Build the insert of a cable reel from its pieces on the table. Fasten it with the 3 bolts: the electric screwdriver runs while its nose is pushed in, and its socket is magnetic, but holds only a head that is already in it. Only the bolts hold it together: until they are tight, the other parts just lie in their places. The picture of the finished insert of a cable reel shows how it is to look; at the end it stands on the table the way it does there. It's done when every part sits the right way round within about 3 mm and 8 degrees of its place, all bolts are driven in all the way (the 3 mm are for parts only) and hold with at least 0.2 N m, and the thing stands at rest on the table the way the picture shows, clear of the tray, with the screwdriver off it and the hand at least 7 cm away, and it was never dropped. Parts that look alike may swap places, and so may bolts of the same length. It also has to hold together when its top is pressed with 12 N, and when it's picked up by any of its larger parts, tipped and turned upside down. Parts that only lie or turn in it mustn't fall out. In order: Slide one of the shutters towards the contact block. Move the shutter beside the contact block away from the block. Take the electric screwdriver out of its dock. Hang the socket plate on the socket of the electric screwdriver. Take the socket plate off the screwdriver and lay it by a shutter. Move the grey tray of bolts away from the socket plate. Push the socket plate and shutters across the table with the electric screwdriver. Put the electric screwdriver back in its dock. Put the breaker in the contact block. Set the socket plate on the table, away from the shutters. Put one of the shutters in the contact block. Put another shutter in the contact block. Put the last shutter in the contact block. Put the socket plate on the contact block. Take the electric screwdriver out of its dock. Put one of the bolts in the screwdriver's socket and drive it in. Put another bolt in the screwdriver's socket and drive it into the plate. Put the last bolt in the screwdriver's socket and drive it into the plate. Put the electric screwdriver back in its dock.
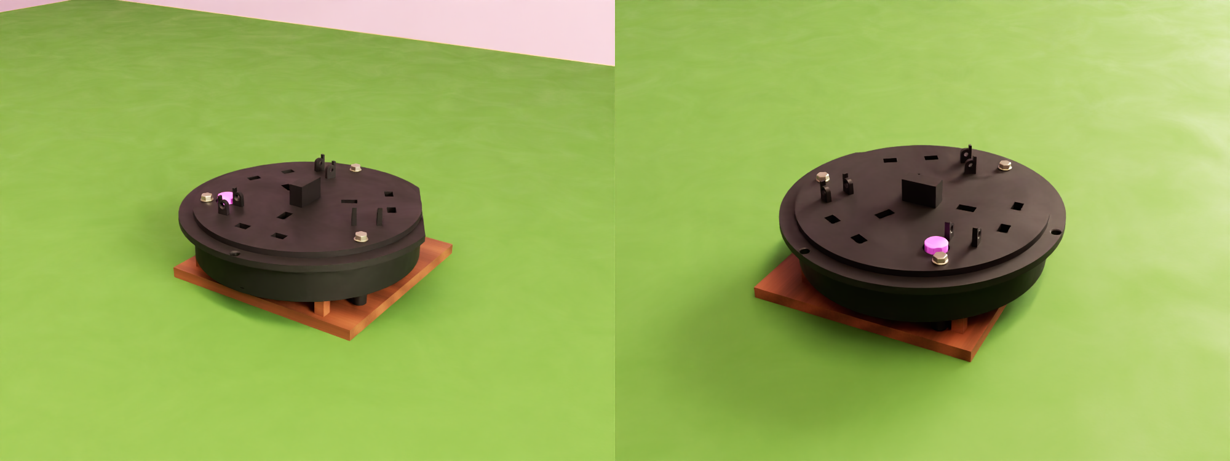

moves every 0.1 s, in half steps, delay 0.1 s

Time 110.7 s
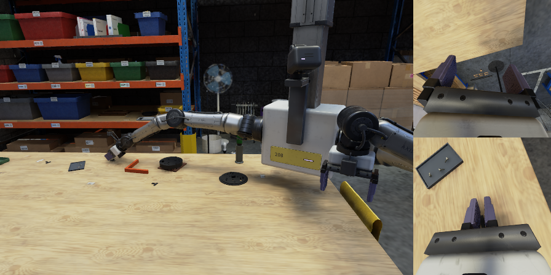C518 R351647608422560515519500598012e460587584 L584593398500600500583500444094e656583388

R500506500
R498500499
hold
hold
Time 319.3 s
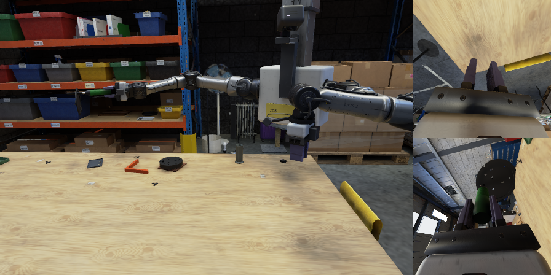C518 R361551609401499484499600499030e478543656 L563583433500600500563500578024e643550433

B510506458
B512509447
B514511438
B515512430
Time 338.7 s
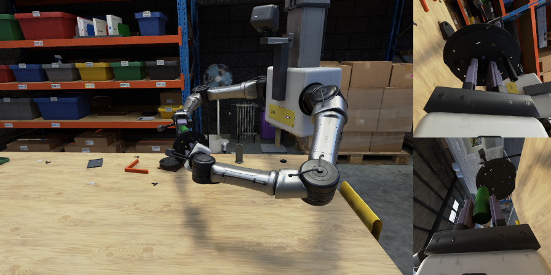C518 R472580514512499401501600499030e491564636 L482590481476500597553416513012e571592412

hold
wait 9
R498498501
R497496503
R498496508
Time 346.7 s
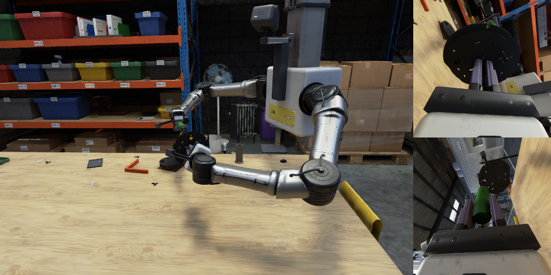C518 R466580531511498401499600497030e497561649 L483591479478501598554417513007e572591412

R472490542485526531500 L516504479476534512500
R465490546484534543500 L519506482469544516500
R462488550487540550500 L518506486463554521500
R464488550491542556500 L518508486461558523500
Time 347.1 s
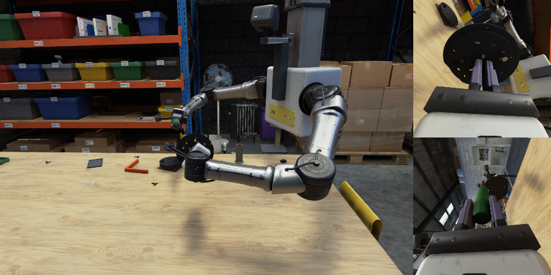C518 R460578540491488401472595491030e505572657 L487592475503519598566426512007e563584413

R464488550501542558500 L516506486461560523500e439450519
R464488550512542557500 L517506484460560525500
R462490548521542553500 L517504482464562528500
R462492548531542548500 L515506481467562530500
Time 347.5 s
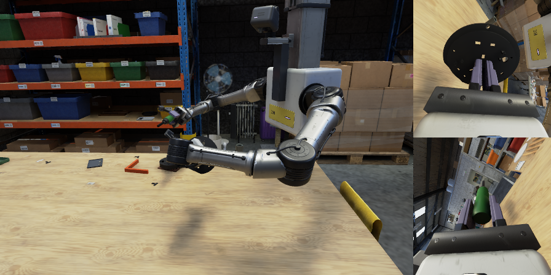C518 R452575551467485407435575511030e514583663 L491593472537549579581441499007e552575417

R462494550539542541500 L513506481473564532500e467450514
R460494549545544533500 L513504481477566533500e476432506
R459494551551544524500 L513502476479564534500e484422500
R459494551554542515500 L511502476482564535500e492422498
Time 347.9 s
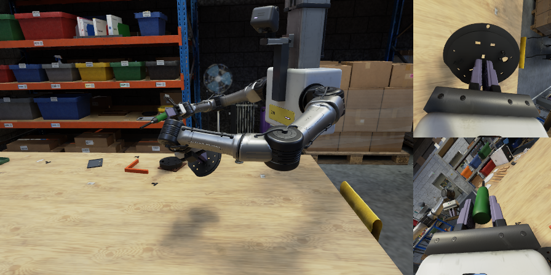C518 R444575562441500419428546553030e516577668 L494595467552572546585459469007e547562419

R461496554555542504500e489426511 L510502478486566536500e499426496
R463496554555540496500 L510502478489566534500e506442493
R468500551551538487500e479458492 L511504476494566531500e513454489
R472496544543532487500 L510498478498568531500
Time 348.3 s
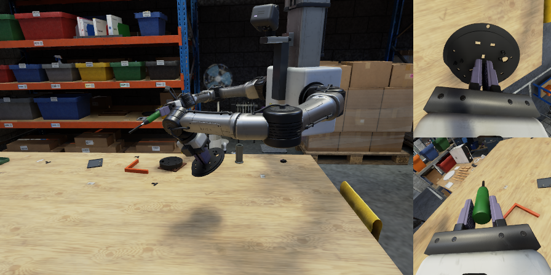C518 R436574573420528447449515585030e513563668 L496595462546588514570474434007e548549417

R481504532530524487500 L510502480500568529500e524480481
R488492522519516493500 L509496482503568528500
R493498511509508496500 L507500481505570526500
L509500482508572523500
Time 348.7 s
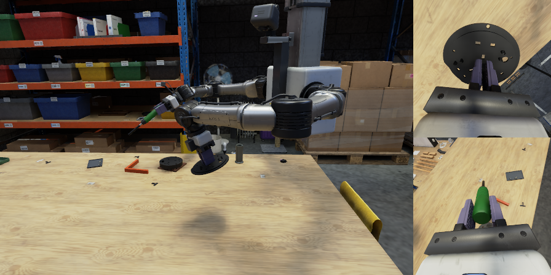C518 R432574580417545468464500593030e510560666 L498595458528596496533487406007e553546413

L511498480509572519500
L513498483510572515500
L513498483511572513500e539500477
Re498504499 L513500483510572511500
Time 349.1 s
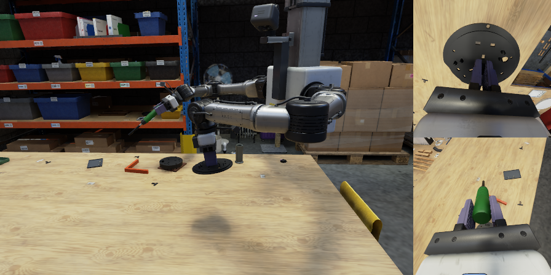C518 R432574580416545468464500593030e510561666 L501595454511599493481495402007e561547407

L515500483510574509500
L514498485509574506500
R498500499499502502500 L515502481508574502500
L518498480506574502500
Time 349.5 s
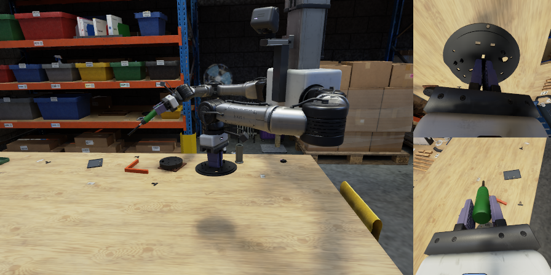C518 R432574580416544468464500593030e510561666 L504595451502600496433498426007e569548403

L518498480506576502500
L518498480504576501500
R499498502 L518500480502574499500
L515498481501568498500
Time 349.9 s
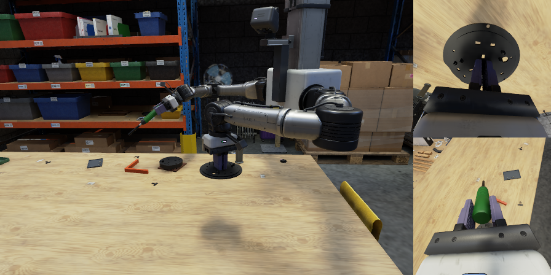C518 R432574580416544469465500594030e510561666 L508595446500600500404500472007e576550400

L512498485500558500500
L509500488500544500500
L506500491500530500500
L503500497500516500500
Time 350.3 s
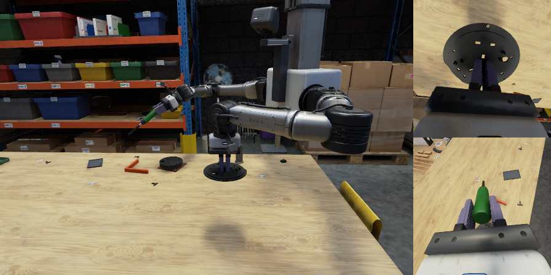C518 R432574580416544469465500594030e510561666 L510595443500600500401500511007e579551399

L501500498500506500500
hold
hold
hold
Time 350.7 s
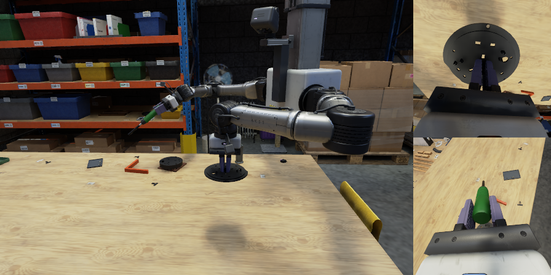C518 R432574580416544469465500594030e510561666 L511595443500600500401500515007e579551399

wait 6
B499500498
B499499493
B500498486
B499498479
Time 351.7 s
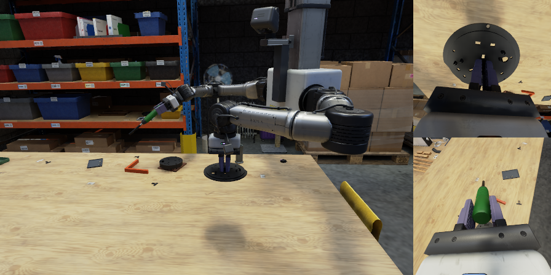C518 R433574583415544470467500594030e512561668 L509595445500600500401500517007e577551400

B498497472
B499496466
B499495459
B498494453
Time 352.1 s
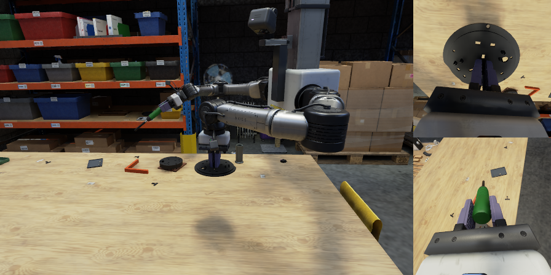C518 R438574602413544479476500597030e525561678 L499595456500600500404500527007e562551405

B498493447
B498492442
B498492436
B499491432
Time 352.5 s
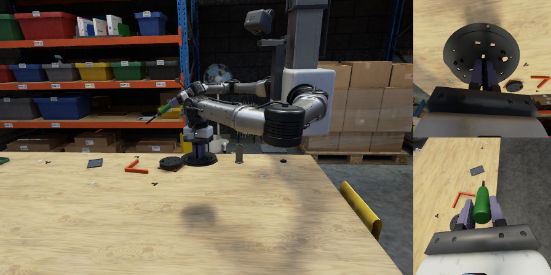C518 R449574633410544494493500600030e549561693 L485595479500600500410500543007e539551417

B499489428
B499488424
B500488421
B501488418
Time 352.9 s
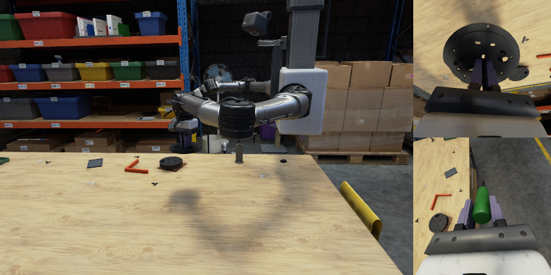C518 R472574670411544514516500599030e582561706 L473595512500600500421500562007e511551440

B502487416
B503487415
B504486414
B504487414
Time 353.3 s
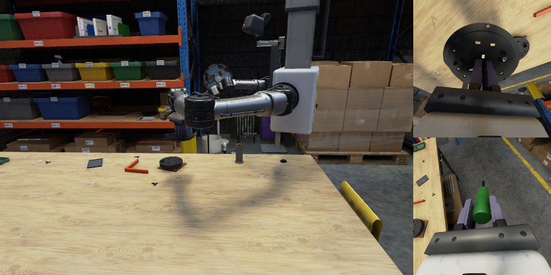C518 R504574705418544536540500592030e620561713 L466595552500600500439500580007e485551473

B505487414
B506488415
B507489416
B507490419
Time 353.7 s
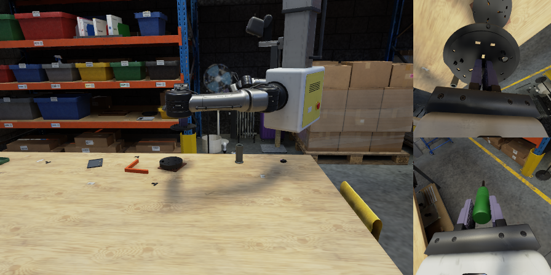C518 R544574731429544555561500579030e658561710 L468595593500600500461500592007e467551511

B507490421
B507491425
B507492429
B507493433
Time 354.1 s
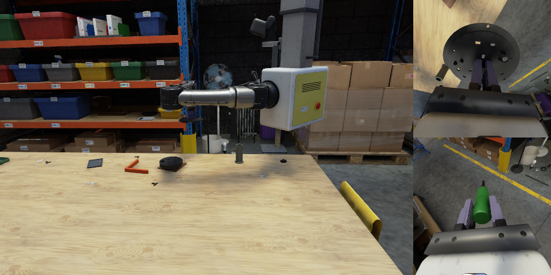C518 R583574746443544570578500563030e689561700 L478595628500600500483500599007e458551549

B507495437
B506496442
R498500499499500502500 B505496448
B505496454
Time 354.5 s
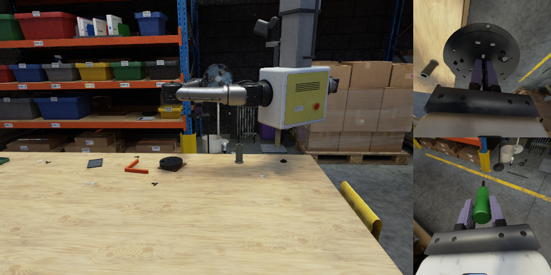C518 R613574751456544578587500549030e710561687 L489595653500600500500500600007e456551578

B504497460
B504498466
B503499473
B502499480
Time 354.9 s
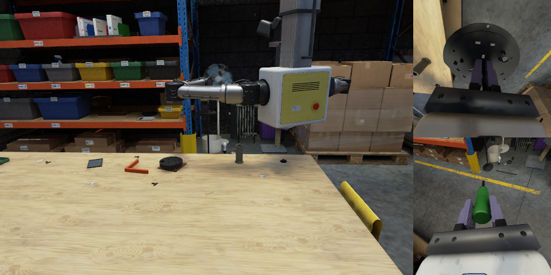C518 R631574751465544582592501539030e721561677 L498595666500600500511500599007e457551596

R500498500 B501499487
B501500494
hold
hold
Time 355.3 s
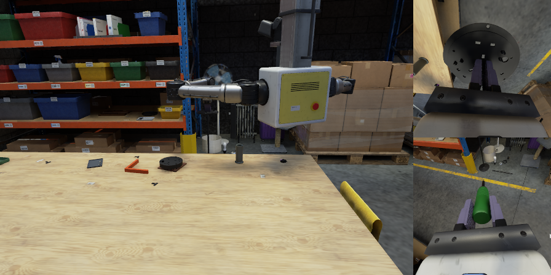C518 R635574751467544583593501537030e723561675 L500595669500600500513500599007e458551600

hold
hold
hold
hold
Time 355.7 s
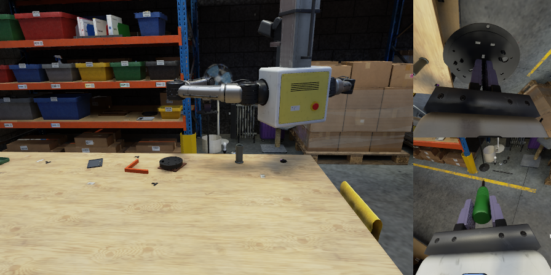C518 R635574751467544583593501537030e723561675 L500595669500600500513500599007e458551599

hold
hold
hold
hold
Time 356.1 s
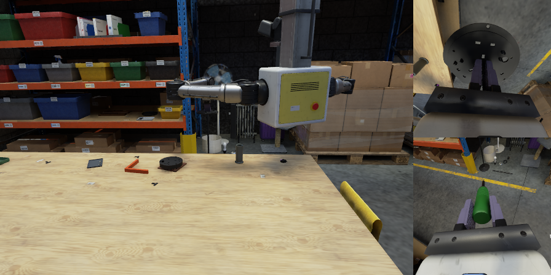C518 R635574751467544583593501537030e723561675 L500595669500600500513500599007e458551599

hold
R500504500 L500506500
R500514500e500516500 L500516500e500516500
R500528500e500530500 L500528500e500530500
R500540500e500544500 L500540500e500542500
R500546500e500550500 L500548500e500550500
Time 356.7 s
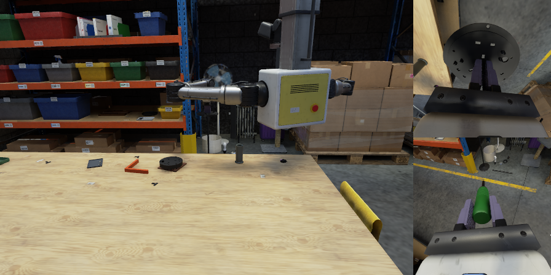C518 R635579751467544583593501537030e723566675 L500600669500600500513500599007e458556599

R500556500e500560500 L500558500e500560500
R500562500e500566500 L500564500e500566500
R500568500e500570500 L499568502e500570500
R500570500e501572502 L499570502e500572500
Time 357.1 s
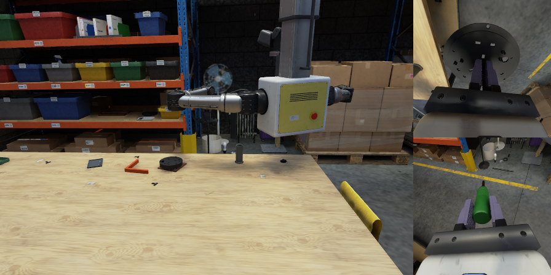C518 R635592751467544583593501537030e723580674 L500613669500600500513500599007e458570599

R502568501e501572502 L500570500e500570500
R502566501e503568505 L500566500e500568500
R500562500e503564505 L500562500e500564500
R500552500e502556507 L501554502e499554502
